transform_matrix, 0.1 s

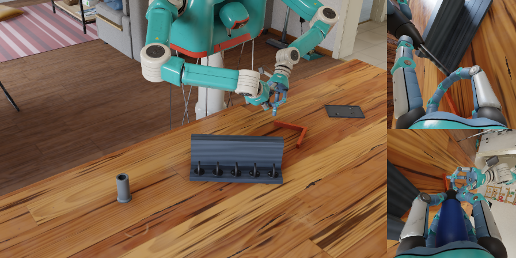R 436 -193 981, -27 74 -62, 58 63 51, 28, tips 0 -20 123, 20 0 122, 0 21 123, -22 0 122. L 402 -96 897, 27 -74 -62, -94 -33 -2, 0, tips 0 5 110, 86 0 117, 0 -4 110, -90 0 114. Base. Camera 1240 -1269 1702, -62 57 -54, 68 73 0
right matrix: -0.771 0.579 -0.265 0.436 0.223 0.635 0.740 -0.193 0.597 0.511 -0.618 0.981; gripper: 0.028; thumb: 0.000 -0.020 0.123; index: 0.020 0.000 0.122; middle: 0.000 0.021 0.123; ring: -0.022 0.000 0.122
left matrix: 0.195 -0.943 0.271 0.402 -0.586 -0.334 -0.739 -0.096 0.787 -0.015 -0.617 0.897; gripper: 0.000; thumb: 0.000 0.005 0.110; index: 0.086 0.000 0.117; middle: 0.000 -0.004 0.110; ring: -0.090 0.000 0.114
base: 0.000 0.000 0.000

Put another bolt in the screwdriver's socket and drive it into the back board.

right matrix: -0.851 0.456 -0.261 0.436 0.124 0.657 0.744 -0.193 0.511 0.600 -0.615 0.982; gripper: 0.013; thumb: 0.000 0.012 0.101; index: -0.021 0.003 0.088; middle: 0.001 -0.022 0.087; ring: 0.018 0.003 0.090
left thumb: 0.000 0.004 0.110; middle: 0.000 -0.004 0.109
